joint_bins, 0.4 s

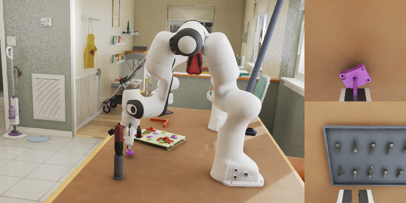R joints -20 23 -7 140 10 18 -173, 478 -591 46, 0 0 -100, -68 -74 0, 9. L joints -31 26 37 139 -41 25 51, 520 260 56, 0 0 -100, 17 -99 0, 4. Camera 208 1623 590, 15 -96 -22, -99 -16 4

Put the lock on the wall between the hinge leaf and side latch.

128 128 128 128 128 128 128 30 129 119 157 132 134 138 109 1
